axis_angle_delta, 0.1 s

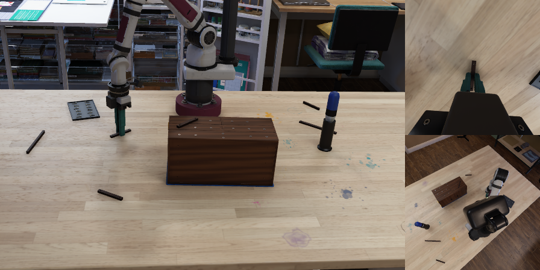R 185 -276 12, 0 0 -100, -80 -59 0, 8. Camera 1669 -161 808, -87 9 -48, 8 100 4

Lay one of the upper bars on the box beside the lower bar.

position: 0.0 0.0 0.1; gripper: 0.0
